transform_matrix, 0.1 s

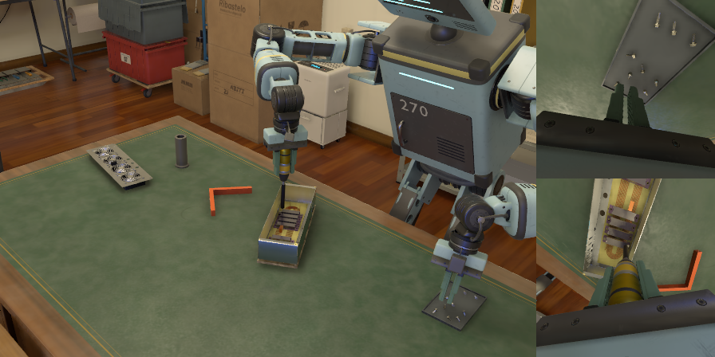R 500 -200 162, 0 0 -100, 89 -46 0, 33. L 510 333 43, 27 2 -96, -31 95 -7, 8. Base. Camera 1550 775 918, -62 -62 -48, -71 70 2
right matrix: 0.461 0.887 0.000 0.500 0.887 -0.461 -0.003 -0.200 -0.002 0.001 -1.000 0.162; gripper: 0.033
left matrix: -0.909 -0.312 0.274 0.510 -0.321 0.947 0.016 0.333 -0.265 -0.074 -0.961 0.043; gripper: 0.008
base: 0.000 0.000 0.000

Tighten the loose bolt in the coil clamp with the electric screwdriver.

right matrix: 0.461 0.887 0.002 0.505 0.887 -0.461 -0.004 -0.207 -0.003 0.004 -1.000 0.152; gripper: 0.000
left matrix: -0.910 -0.313 0.273 0.510 -0.321 0.947 0.015 0.334 -0.264 -0.074 -0.962 0.043; gripper: 0.018
